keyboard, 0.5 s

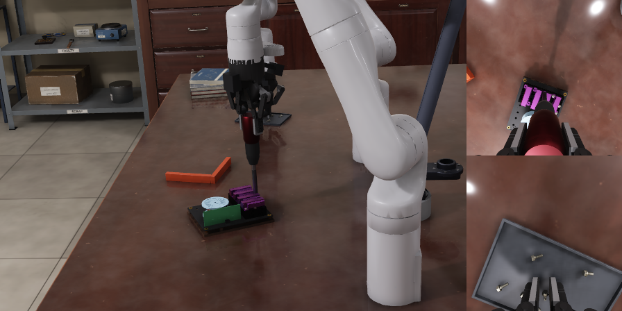R 48 736 2241, 1 100 0, -100 1 0, 11. L 3 547 1593, 2 100 2, 63 0 -77, 38. Camera 1524, -2 36 93, 100 7 0

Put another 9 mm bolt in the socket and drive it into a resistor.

R> f1 s1 L> d2 f2 x10
